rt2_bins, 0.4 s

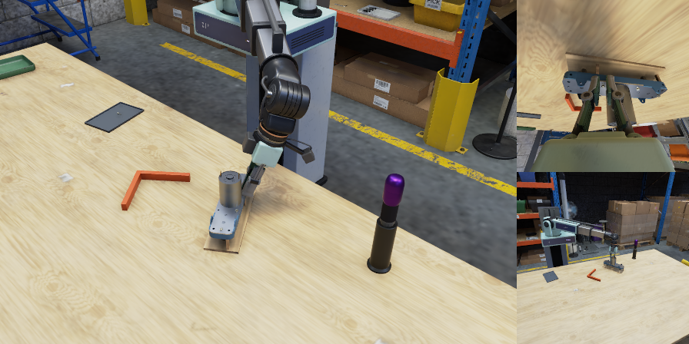R 529 479 65, 26 -23 -94, 68 74 1, 11. Base. Camera 1174 1113 753, -59 -56 -58, -68 73 0

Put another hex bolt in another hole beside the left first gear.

0 128 129 132 128 128 128 225 128 128 128
